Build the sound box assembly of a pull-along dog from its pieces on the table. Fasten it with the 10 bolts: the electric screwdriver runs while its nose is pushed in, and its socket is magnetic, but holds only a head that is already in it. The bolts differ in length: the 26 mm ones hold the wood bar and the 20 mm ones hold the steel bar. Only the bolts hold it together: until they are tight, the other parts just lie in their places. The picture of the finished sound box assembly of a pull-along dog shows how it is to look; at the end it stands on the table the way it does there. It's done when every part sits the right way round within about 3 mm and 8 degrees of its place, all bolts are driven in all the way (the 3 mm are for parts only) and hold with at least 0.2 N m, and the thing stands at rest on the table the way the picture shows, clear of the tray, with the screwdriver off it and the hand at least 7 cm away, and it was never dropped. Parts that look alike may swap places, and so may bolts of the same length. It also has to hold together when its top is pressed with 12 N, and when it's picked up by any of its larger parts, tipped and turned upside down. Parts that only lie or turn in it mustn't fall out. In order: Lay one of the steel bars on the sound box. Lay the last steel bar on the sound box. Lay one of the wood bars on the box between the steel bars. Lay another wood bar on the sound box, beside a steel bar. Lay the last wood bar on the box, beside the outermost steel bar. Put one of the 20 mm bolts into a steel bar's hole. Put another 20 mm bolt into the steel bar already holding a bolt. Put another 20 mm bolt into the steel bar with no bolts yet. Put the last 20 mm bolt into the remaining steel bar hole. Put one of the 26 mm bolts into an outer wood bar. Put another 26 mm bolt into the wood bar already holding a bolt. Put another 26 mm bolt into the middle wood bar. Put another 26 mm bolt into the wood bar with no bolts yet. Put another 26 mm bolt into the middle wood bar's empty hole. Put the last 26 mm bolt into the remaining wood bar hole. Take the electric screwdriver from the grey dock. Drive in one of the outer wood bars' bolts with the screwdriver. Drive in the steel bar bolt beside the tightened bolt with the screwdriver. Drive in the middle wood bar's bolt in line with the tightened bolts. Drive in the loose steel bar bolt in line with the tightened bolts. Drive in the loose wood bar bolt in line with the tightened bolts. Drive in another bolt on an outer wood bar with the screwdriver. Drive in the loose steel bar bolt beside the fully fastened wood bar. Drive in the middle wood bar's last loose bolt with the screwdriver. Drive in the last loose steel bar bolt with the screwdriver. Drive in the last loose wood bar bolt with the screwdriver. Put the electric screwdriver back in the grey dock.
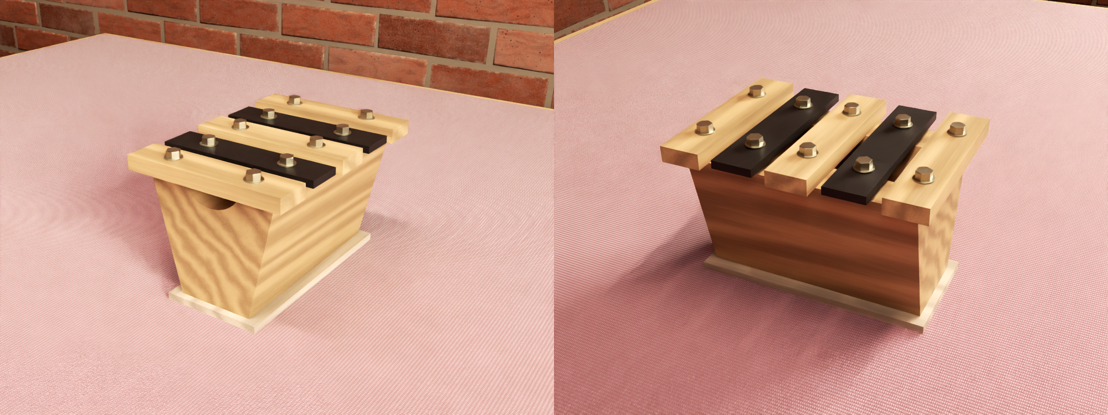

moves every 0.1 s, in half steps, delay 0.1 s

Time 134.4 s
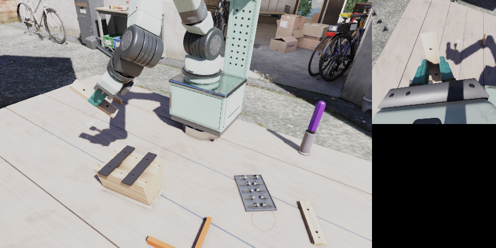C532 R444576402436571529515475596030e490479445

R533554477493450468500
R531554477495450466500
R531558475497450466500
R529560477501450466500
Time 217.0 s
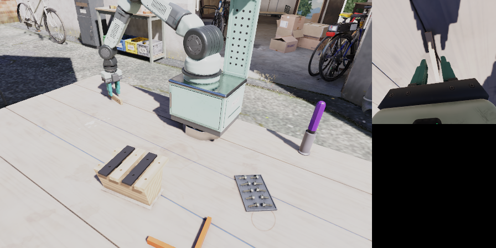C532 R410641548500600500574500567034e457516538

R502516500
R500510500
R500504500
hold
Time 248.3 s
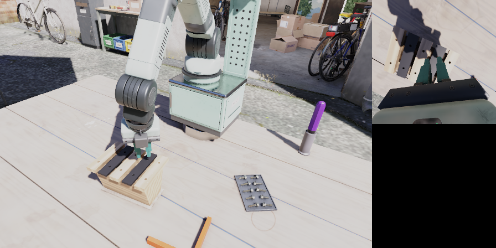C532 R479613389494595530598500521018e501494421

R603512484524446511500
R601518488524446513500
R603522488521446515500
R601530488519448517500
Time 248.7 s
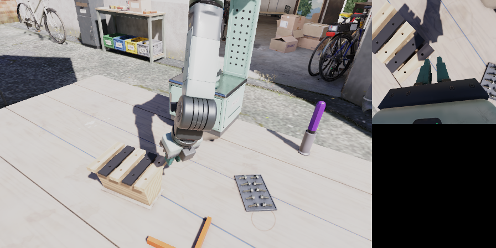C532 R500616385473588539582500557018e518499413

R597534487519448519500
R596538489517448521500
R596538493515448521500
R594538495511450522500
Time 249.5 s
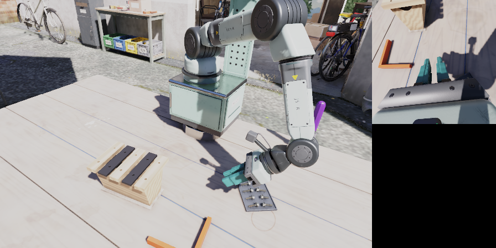C532 R539631381426565517523500597018e561522409

R584542499501452524500
R568536498499462518500
R554532500499470514500
R532522499498482508500
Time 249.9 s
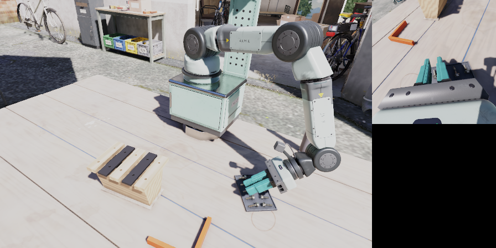C532 R555639381415552493492500600018e579536416

R516514499500492504500
R504506498500498500500
hold
hold
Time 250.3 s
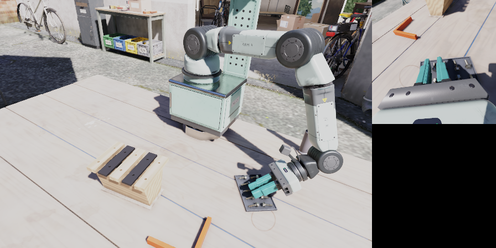C532 R558641381414550488486500599018e584541419

hold
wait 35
R500504498
R500508498
R500512498500502502500
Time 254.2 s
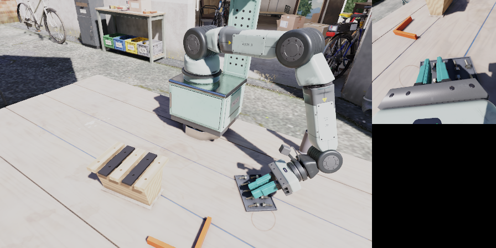C532 R558642380414550488486500599018e584541419

R500516498
R500516498
R500512500
hold
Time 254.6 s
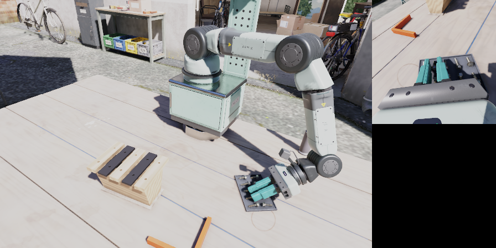C532 R558645380414549489487500599018e584545418

hold
R500500500500500500482
hold
hold
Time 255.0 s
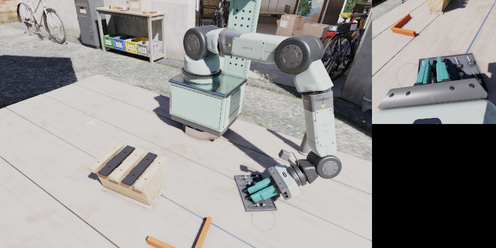C532 R558645380414549489487500599018e584545418

hold
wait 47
R502496500
R502492500
R498480500500500498500
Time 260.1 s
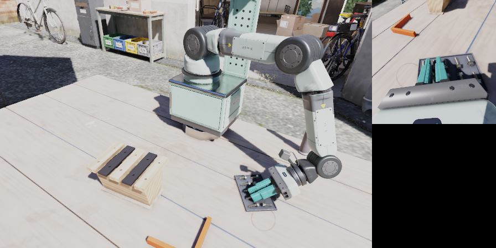C532 R559645380414549489487500599014e584545418

R492468500500502496500
R478456499502504490500
R460454499503508484500
R436454496503512474500
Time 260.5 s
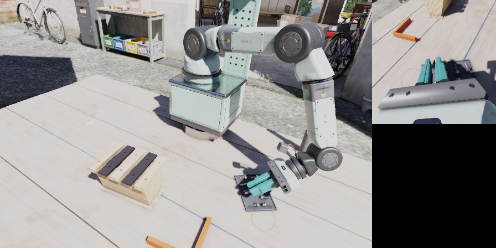C532 R555638380416554491488499599014e582537418

R418456495503514466500
R406456495503516460500
R402456492502516458500e384394490
R398454492500516456500
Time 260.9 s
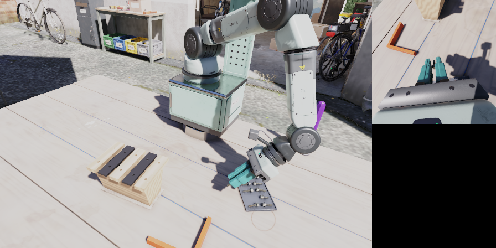C532 R538629379431573499498500600014e565517414

R400456494500516456500
R402458492500518456500
R398460490498518456500
R398460490496516458500
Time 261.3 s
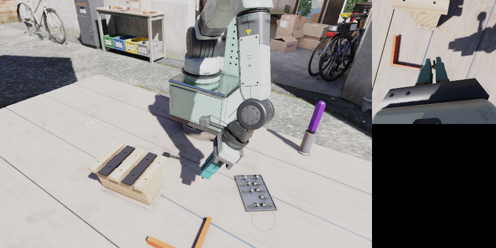C532 R518620378458590505511500599014e538498415

R402462492494516458500
R404468495494516458500
R400472494492518458500
R396480492490518456500
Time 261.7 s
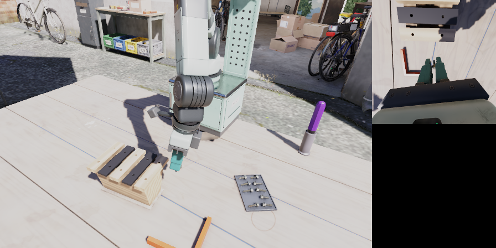C532 R497612377487599503522500598014e507490423

R392490494488518456500
R400504494487516460500
R414514495489514464500
R432520498491512472500
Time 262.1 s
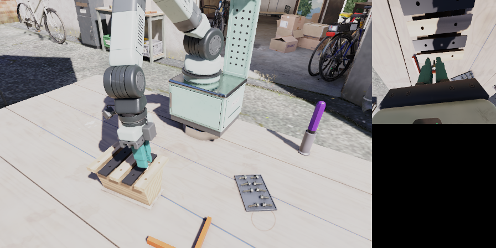C532 R477611376516598494534500594014e477493435

R456520498493508482500
R476518499
R490514500498500496500
hold
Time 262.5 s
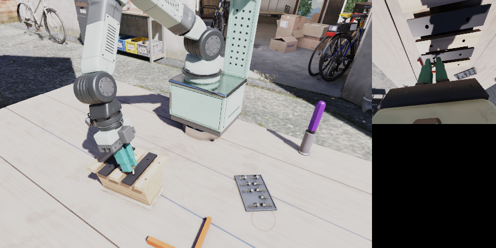C532 R469615375527596489538500593014e462502440

R498502500
hold
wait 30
R500502500
R500504500
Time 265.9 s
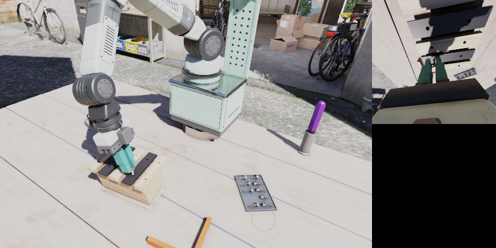C532 R468615375528595488538500593014e462503440

R500508500
R500508500
R500508500
R500510500
